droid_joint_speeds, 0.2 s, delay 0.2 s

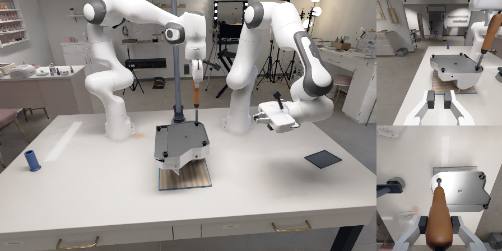R joints 35 -12 25 124 6 66 -33, 300 77 381, 0 2 -100, 100 0 0, 35. L joints -50 7 32 137 69 93 36, 501 299 289, 0 -99 -11, -100 0 0, 14. Camera 1289 -27 695, -88 6 -47, 7 100 -2

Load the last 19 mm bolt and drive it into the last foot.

[0.00, 0.00, 0.00, 0.01, 0.00, -0.01, 0.00, 0.69, 0.00, 0.00, 0.00, 0.00, 0.00, 0.00, 0.00, 0.83]
